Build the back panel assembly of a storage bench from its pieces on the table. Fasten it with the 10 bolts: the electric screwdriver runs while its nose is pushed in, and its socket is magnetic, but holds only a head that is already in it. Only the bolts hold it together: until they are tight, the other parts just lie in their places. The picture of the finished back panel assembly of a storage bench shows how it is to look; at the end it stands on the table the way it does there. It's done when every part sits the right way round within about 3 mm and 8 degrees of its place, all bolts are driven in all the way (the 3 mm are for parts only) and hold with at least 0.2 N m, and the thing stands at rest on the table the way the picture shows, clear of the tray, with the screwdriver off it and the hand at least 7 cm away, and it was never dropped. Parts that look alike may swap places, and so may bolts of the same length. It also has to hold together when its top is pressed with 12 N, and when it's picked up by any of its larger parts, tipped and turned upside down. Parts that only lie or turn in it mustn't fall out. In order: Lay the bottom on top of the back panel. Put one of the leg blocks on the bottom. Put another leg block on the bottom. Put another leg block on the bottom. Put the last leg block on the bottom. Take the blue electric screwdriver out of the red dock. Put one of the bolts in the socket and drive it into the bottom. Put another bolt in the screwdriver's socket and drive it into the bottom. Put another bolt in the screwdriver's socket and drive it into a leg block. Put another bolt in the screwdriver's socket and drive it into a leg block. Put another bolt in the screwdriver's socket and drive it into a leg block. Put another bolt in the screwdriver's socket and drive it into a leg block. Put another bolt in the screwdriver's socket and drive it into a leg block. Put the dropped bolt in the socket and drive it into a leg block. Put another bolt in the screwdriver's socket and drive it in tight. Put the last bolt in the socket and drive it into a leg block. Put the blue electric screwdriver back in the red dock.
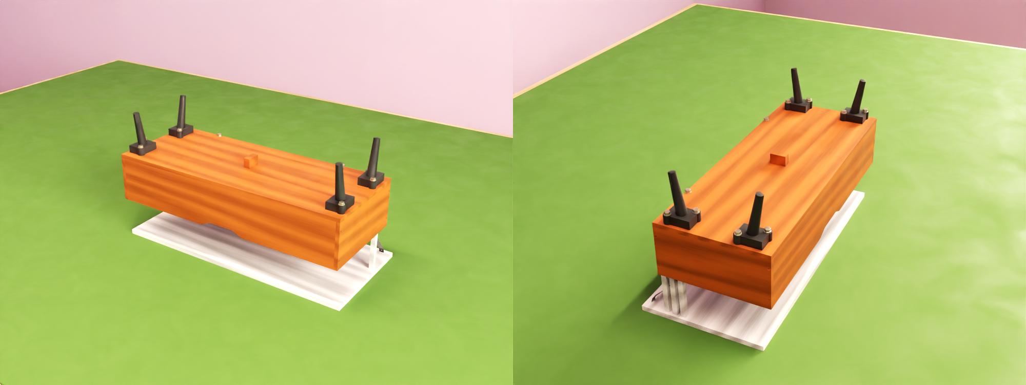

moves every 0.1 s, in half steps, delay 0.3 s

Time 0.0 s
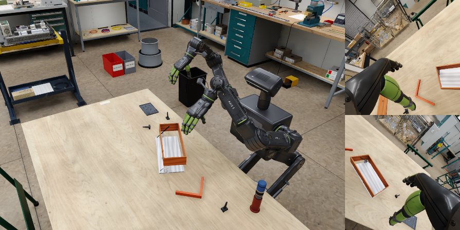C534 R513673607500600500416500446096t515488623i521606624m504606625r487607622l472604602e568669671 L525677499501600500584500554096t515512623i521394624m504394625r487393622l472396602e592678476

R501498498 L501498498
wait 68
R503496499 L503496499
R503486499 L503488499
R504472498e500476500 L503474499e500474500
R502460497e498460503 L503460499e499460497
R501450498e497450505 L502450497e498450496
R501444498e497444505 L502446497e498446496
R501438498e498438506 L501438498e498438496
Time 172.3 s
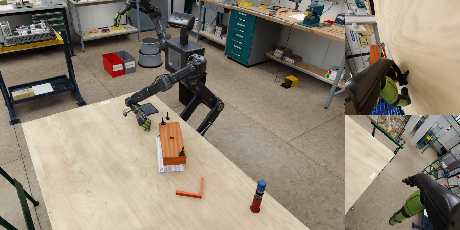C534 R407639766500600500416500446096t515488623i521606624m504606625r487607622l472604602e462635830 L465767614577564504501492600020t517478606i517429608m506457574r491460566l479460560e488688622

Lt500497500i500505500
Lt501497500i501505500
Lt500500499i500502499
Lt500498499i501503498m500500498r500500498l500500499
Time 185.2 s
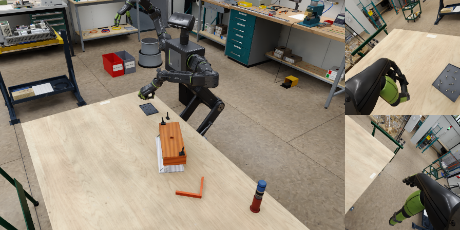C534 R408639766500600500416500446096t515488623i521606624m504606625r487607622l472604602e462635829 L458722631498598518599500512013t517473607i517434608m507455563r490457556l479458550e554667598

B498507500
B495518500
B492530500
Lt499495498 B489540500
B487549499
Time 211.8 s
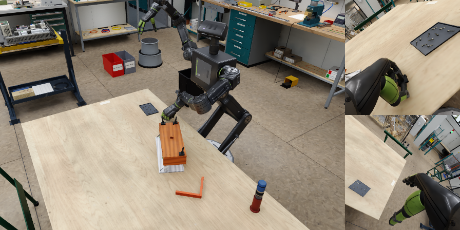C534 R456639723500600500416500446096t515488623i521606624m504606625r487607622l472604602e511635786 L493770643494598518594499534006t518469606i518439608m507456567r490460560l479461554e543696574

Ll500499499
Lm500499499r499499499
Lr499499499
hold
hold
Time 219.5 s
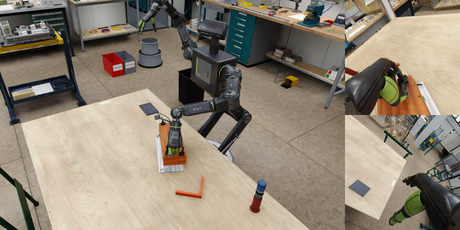C534 R456639723500600500416500446096t515488623i521606624m504606625r487607622l472604602e511635787 L495738516479598498488499599007t517469607i518439608m507455563r490457556l478459551e577676555

hold
Lt500497499i501504498
Lt500499500i500501500
Lt500502500i500498500
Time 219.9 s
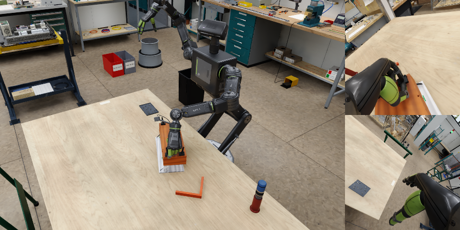C534 R456639723500600500416500446096t515488623i521606624m504606625r487607622l472604602e511635787 L495740516481598498489500599007t517469607i518439608m507455563r490457556l478459551e576677555

Lt500504500i500496500
Lt499509500i499491499m500501502r500501502l500501501
Lt499508501m500501506r500503503
Lt499504500r500503504l501502505
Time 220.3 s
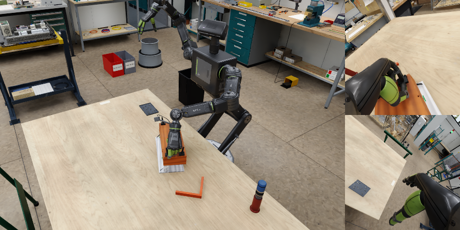C534 R456639723500600500416500446096t515488623i521606624m504606625r487607622l472604602e511635787 L495740516481598497489500599008t517469607i518438609m507455563r490457556l478459551e576677555

Lt500500499i500499500m500500506r500501506l501501504
Lm500500506r500500505
Lr500501503l500500502
Lr500500502l500500502
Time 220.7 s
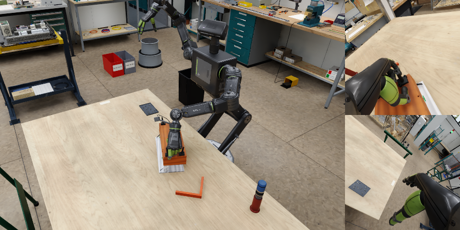C534 R456639723500600500416500446096t515488623i521606624m504606625r487607622l472604602e511635787 L495740516481598497489500599020t516478607i517429608m507456568r490460559l478460553e576677555

Lm499500501r500500502
Ll500500502
Lm500500501
Lr500500501
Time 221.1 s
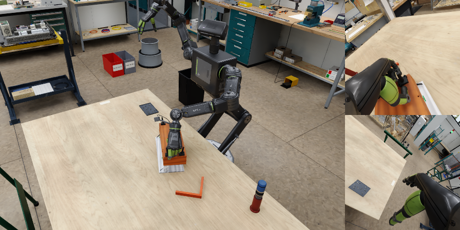C534 R456639723500600500416500446096t515488623i521606624m504606625r487607622l472604602e511635787 L495740516481598497489500599019t517477606i517429608m506456573r490460565l479461558e576677555

Ll501500501
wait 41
L501490502
L503474500
L503456500
L503446500e504474502
Re500502497 L504444505
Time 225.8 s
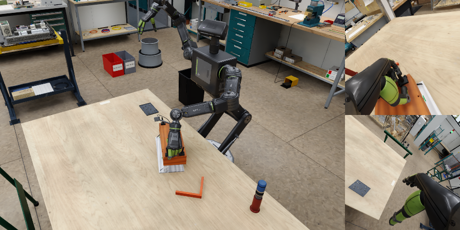C534 R456639723500600500416500446096t515488623i521606624m504606625r487607622l472604602e511635787 L495740516481598497489500599019t517477606i517429608m506456574r490460566l479461559e576677555

L508440511499506498500
L516440525500514497500
L529454546501522494500
L534456557500528493500
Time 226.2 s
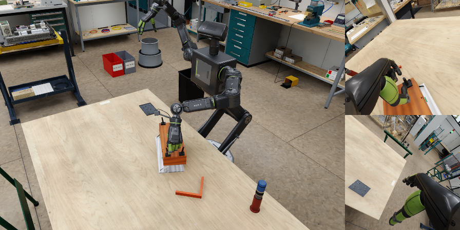C534 R456639723500600500416500446096t515488623i521606624m504606625r487607622l472604602e511636786 L495730516481598497489500599019t517477606i517429608m506456574r490460566l479461559e578672555

L538464559500530490500
L538470562500530490500
L537472565501532492500
L536474566500532493500
